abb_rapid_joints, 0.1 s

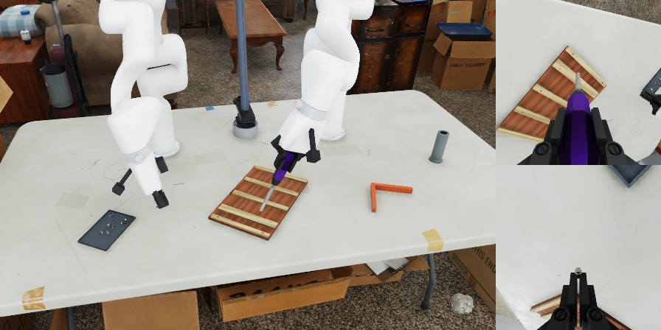R joints 22 2 -28 143 33 33 49, 476 -336 85, 13 27 -95, -98 -10 -16, 2. L joints 34 18 -9 98 27 58 19, 562 7 230, -1 -37 -93, 12 -92 37, 27. Camera 1471 -266 861, -81 15 -56, 18 98 0
T_ROB_R: MoveAbsJ [22.2,2.1,-28.0,143.1,33.0,33.3,49.4], vmax, fine, tool0;
T_ROB_R: g_MoveTo 2.0;
T_ROB_L: MoveAbsJ [33.8,17.8,-8.7,97.9,26.9,58.1,19.3], vmax, fine, tool0;
T_ROB_L: g_MoveTo 27.2;

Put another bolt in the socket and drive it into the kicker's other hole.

T_ROB_R: MoveAbsJ [22.2,1.3,-26.2,143.3,37.0,35.8,27.6], vmax, fine, tool0;
T_ROB_R: g_MoveTo 0.0;
T_ROB_L: MoveAbsJ [36.3,9.4,-8.4,106.4,25.6,56.9,27.0], vmax, fine, tool0;
T_ROB_L: g_MoveTo 1.5;
